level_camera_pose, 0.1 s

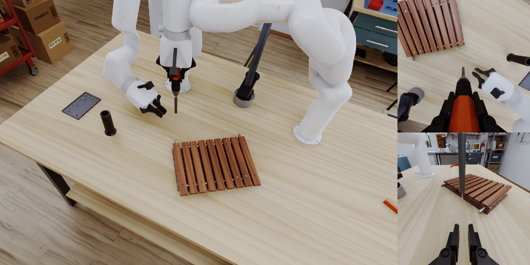R -104 802 751, 80 35 -49, -52 0 -85, 15. L -35 573 712, 0 100 1, -100 0 2, 31. Camera 887, 6 78 62, 100 -8 0
R474701438580535451448500415015 L491643428500600501400500502031

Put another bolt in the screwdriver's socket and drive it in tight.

R461700442574552456448500414016 L497643424500600501400500500000
